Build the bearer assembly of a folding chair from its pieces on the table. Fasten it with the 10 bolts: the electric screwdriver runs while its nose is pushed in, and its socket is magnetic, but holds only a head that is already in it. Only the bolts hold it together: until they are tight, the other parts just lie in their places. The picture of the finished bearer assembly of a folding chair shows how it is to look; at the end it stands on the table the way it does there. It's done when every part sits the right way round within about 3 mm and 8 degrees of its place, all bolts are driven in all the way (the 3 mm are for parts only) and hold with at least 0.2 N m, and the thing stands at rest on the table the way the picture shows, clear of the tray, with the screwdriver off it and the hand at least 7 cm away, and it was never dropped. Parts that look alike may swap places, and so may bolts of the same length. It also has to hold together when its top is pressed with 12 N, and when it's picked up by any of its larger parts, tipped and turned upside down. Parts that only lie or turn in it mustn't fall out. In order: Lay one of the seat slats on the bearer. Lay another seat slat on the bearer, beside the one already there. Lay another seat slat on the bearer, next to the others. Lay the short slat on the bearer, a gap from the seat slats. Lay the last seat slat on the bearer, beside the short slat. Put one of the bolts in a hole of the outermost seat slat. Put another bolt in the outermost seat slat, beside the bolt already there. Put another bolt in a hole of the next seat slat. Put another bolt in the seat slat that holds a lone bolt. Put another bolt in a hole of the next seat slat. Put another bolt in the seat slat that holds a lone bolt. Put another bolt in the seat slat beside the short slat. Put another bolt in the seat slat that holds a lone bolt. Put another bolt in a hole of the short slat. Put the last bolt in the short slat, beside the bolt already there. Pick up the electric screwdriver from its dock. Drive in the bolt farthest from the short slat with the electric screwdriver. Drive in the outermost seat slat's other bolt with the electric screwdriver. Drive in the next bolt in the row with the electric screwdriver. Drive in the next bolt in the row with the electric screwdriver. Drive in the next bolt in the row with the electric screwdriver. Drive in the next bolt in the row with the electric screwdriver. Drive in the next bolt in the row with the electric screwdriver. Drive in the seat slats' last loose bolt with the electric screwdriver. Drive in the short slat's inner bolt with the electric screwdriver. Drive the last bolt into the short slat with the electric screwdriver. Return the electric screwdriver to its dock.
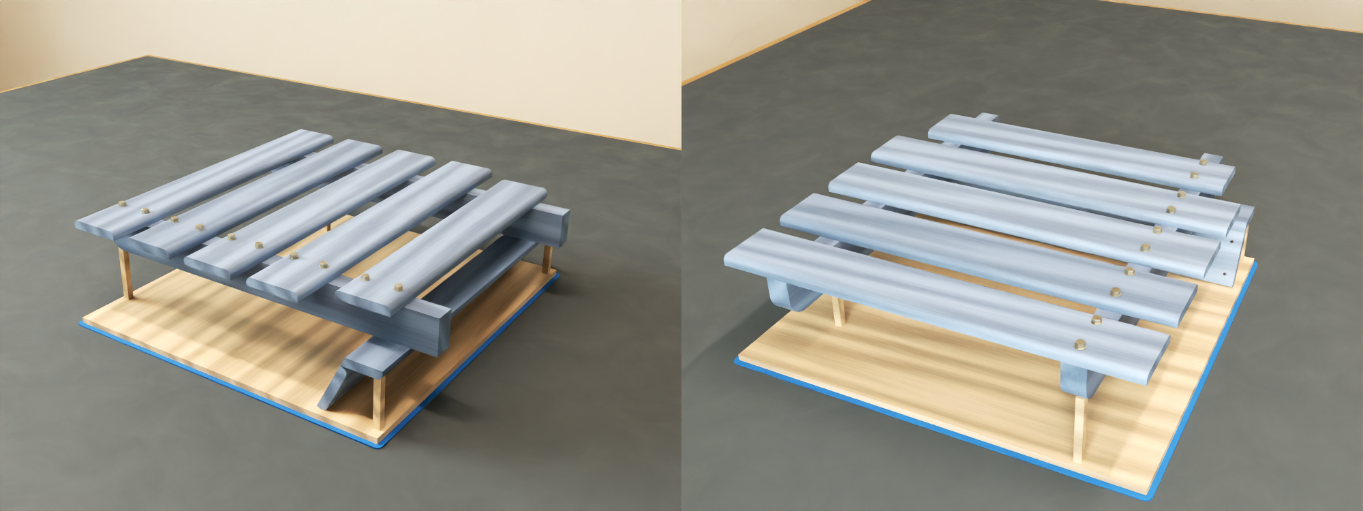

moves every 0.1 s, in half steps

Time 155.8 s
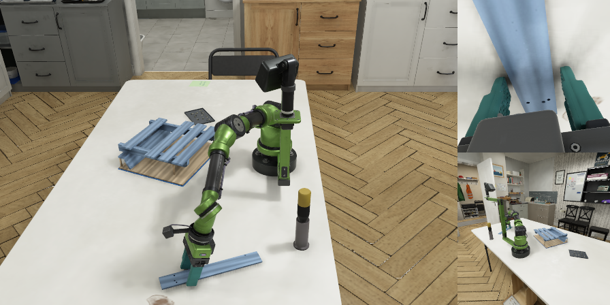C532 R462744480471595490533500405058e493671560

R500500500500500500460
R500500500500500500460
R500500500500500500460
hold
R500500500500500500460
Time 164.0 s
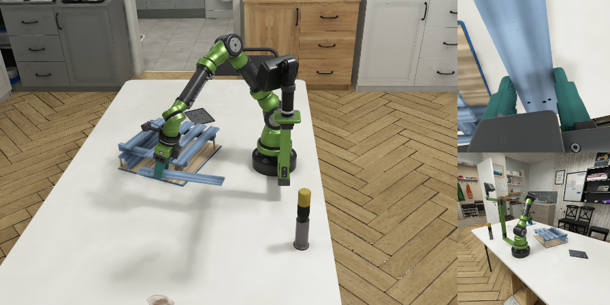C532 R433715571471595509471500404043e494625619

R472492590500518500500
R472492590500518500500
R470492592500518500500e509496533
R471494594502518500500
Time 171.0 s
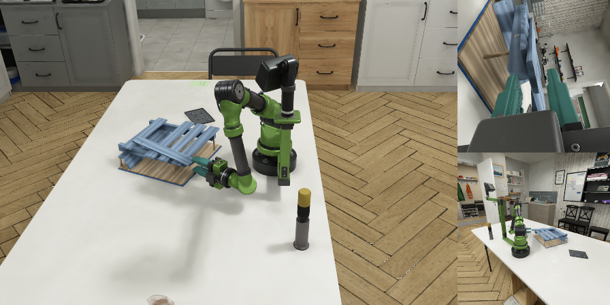C532 R460721592421500561500400500030e494647574

R475500518
R477500517
R482500514
R489500508
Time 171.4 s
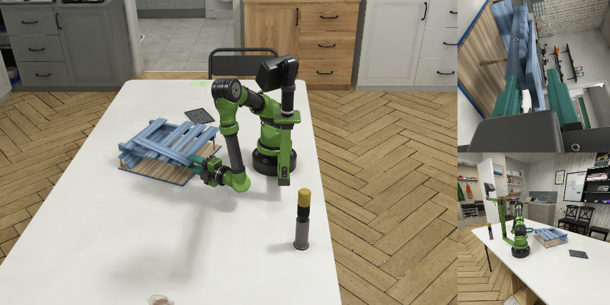C532 R455721595421500561500400500030e491646577

R495500505
hold
R498500500
R500500500500500500470
R500500500
hold
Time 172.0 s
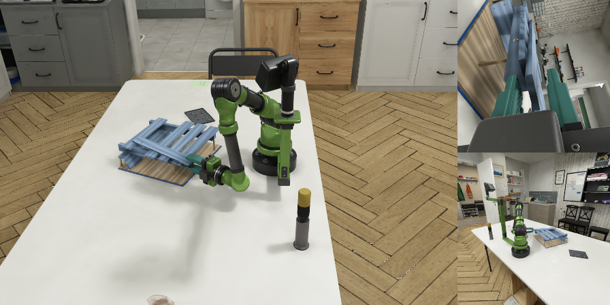C532 R454721596421500561500400500030e491646577

hold
hold
hold
hold
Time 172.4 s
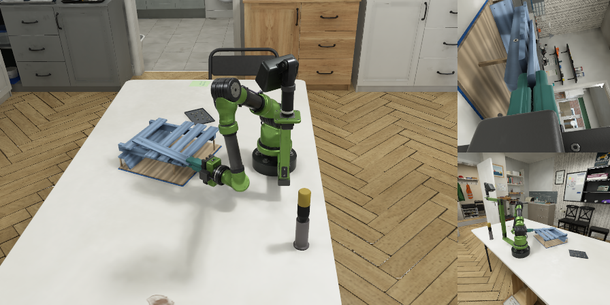C532 R454721596421500561500400500006e491646577

hold
R500500500
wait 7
R500496500502500500500
R500490500505500497500
R500484500514500489500
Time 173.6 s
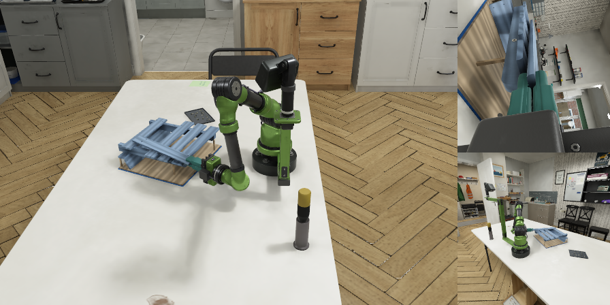C532 R454720596421500561498400497006e491645577

R500480500526500480500
R500480500544500468500
R500480502558500457500e521480504
R500480500565500449500
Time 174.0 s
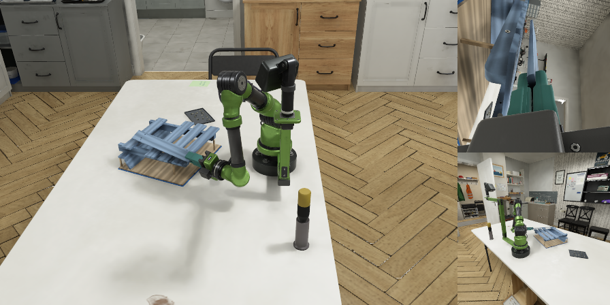C532 R454716596421500561476408469006e496641578

R498482500570500446500e510484510
R500486500572500446500
R500490500572500446500e502492508
R500492498572500444500
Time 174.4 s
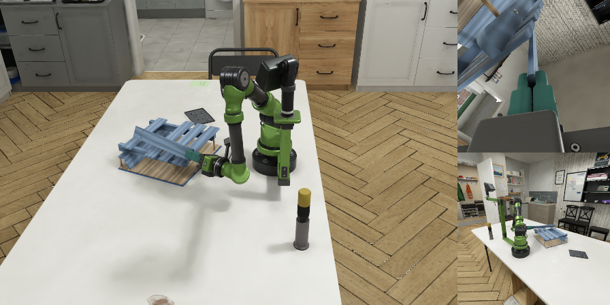C532 R454713596421500561444459428006e498638580

R500494500572502444500e503496504
R500498500572500444500e500498502
R500500500572500444500e496502501
R500504500572500446500e497504496
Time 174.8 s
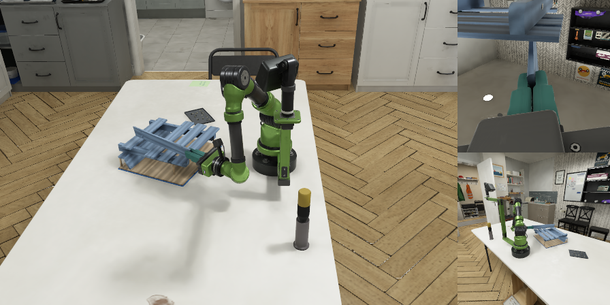C532 R454713596421500562439517422006e498637580

R500506500572500444500
R500510500572500444500e495508495
R500512500572500444500
R500514502572500444500e489514494
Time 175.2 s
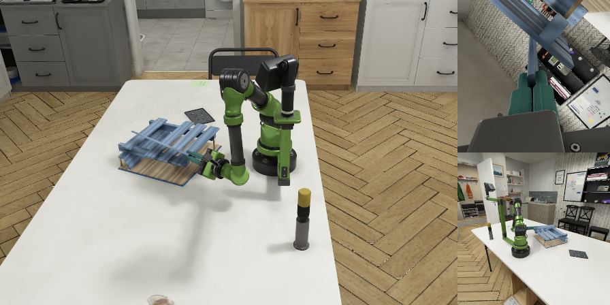C532 R454715596421500562464581454006e498639579

R500516500570500446500
R500516500563500452500e490516492
R500516500553500458500e487514495
R500516502535500472500
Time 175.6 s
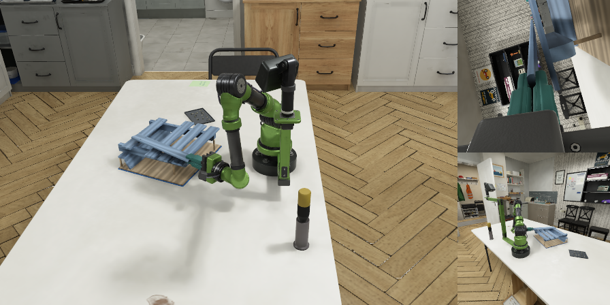C532 R454719596421500562495600494006e495642577

R502514500521500483500
R502512498
R500510498
R500506500
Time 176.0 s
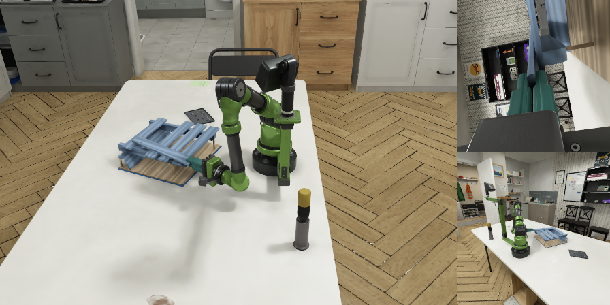C532 R455721596421500562500600500006e495645575

hold
R500502500
hold
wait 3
R500498500502500500500
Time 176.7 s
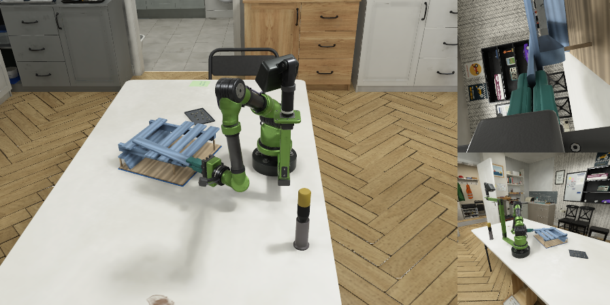C532 R455722596421500562500600499006e494645575

R500498500502500500524
hold
hold
hold
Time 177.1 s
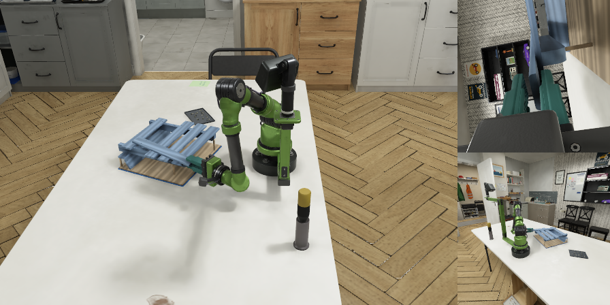C532 R455721596421500562500600500025e495645575

hold
hold
R502500500
R505500495
R514500489e502502498
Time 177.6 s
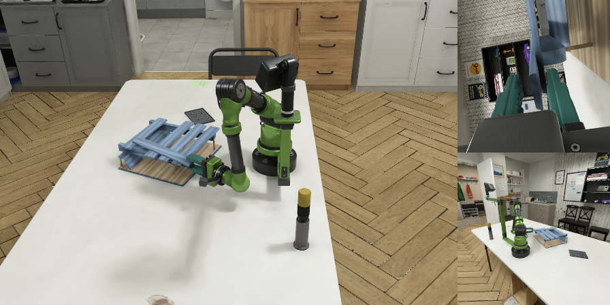C532 R455721595421500562500600500030e495645574

R523500481e499504496
R528494478496500501504e502498502
R528482478490500500500
R519470486479500498508
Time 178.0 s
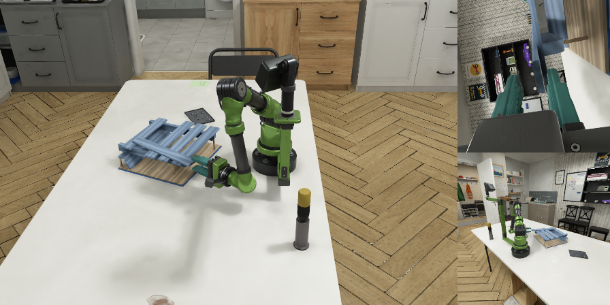C532 R460720592421501562500600498030e496644575

R504462497465502497500
R486460511450506496508
R472464524440510494500e510420627
R460468535433514494504
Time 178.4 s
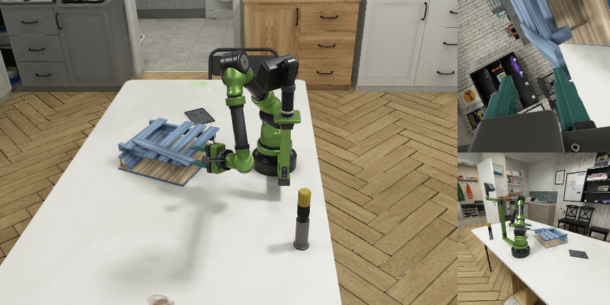C532 R458712593424526560502593463043e498628595

R447474542433518494500
R439480548435524493504
R432486553434528489500
R428492556436530489504
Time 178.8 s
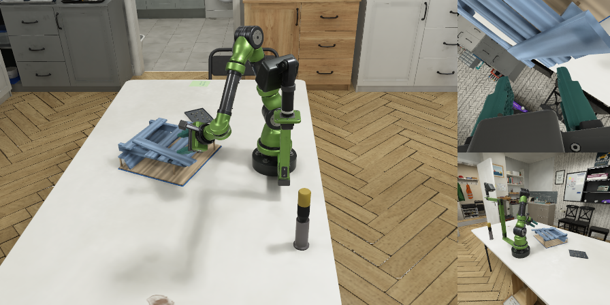C532 R446707603437558551496564423051e512617618

R426496555440534488500
R424500555444536485504
R424502557446538485500
R426506558449542482504
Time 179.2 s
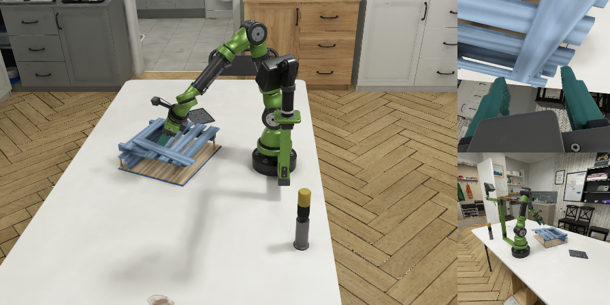C532 R431707614453580537480532407059e512617625

R430512558453546479500
R435518552456546477500
R446518542462542477500
R460516531472536481500
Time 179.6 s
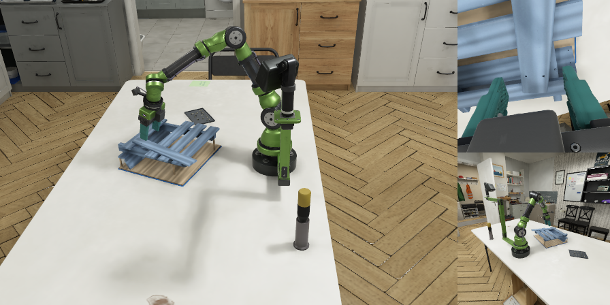C532 R415710626480597516449504414063e496624636

R474512520481524486500
R486508511490514492500
R495504505495506497500
hold
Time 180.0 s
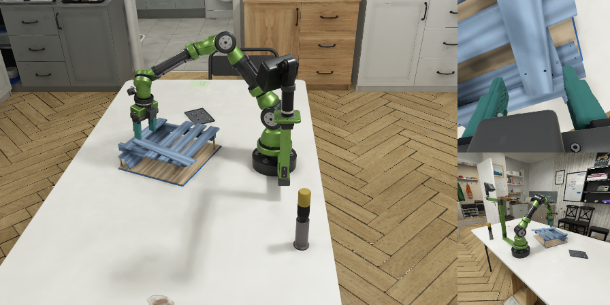C532 R412712629489599508439500421063e490629640

hold
hold
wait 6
R502502500500500500503
R504506497
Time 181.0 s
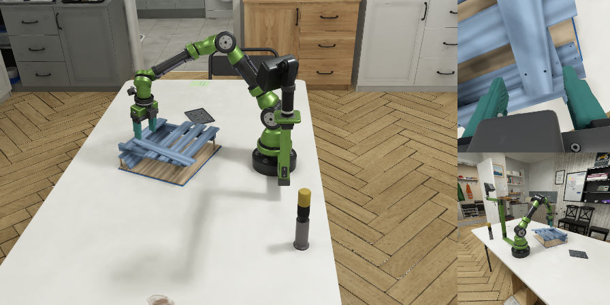C532 R412712629489599508439500421063e490629640

R505510495500500500496
R509518492
R512524491
R514526489
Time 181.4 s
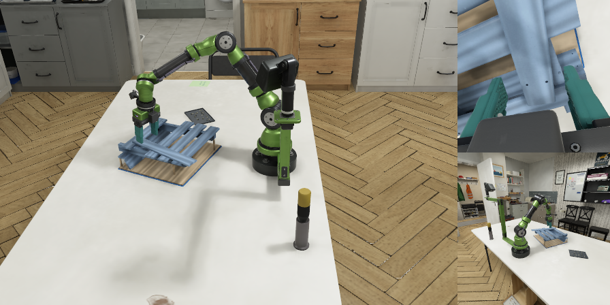C532 R413715628489599508439500421065e490629640

R510526490
R509524492
R505520497
R502514498
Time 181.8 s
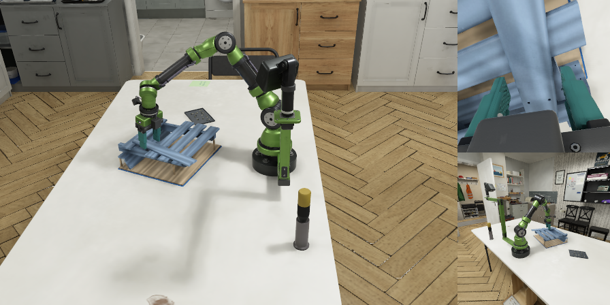C532 R416721626489599508439500421059e489629639

R500510500
Re497504507
hold
hold
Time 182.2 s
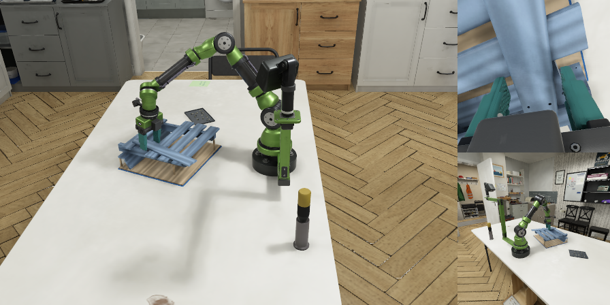C532 R416722626489599508439500421059e489630640

hold
R500500500500500500460
R500500500500500500460
R500500500500500500460
hold
R500500500500500500460
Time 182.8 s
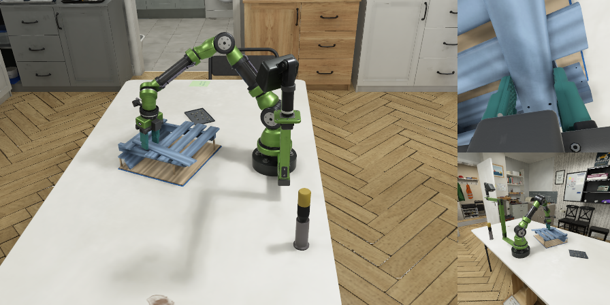C532 R416722626489599508439500421043e489630640

R500500500500500500460
R500500500500500500490
R500500500500500500490
R500500500500500500490
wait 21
R500498502
R502492502500502500500
R504484507500508500500
R506478517500516500500
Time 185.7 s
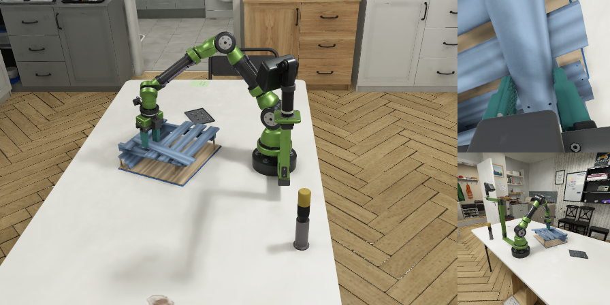C532 R416720627489599509437500422043e490629640

R508476529500526500500
R512478538500538500500
R513484544500546500500
R516490548500552498500
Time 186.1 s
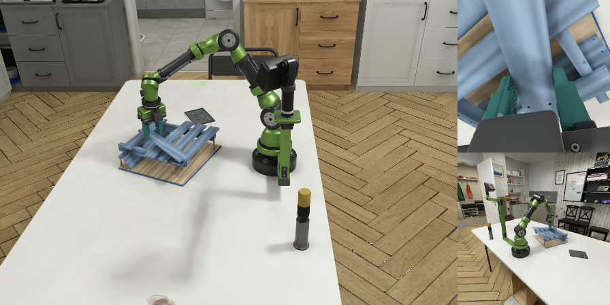C532 R418716634491599511419500442043e493627640

R516494548500554498500
R514496548502554500500
R515498550502554500500
R515502550500554500500
